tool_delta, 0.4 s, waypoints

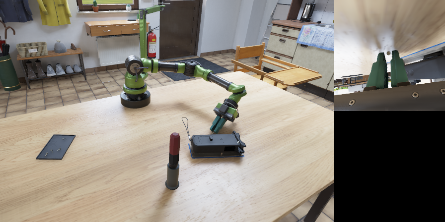R 236 565 784, -54 65 -54, 70 0 -71, 12. Camera 584, 2 52 86, 100 -3 0

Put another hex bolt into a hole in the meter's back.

R500500500501501501488
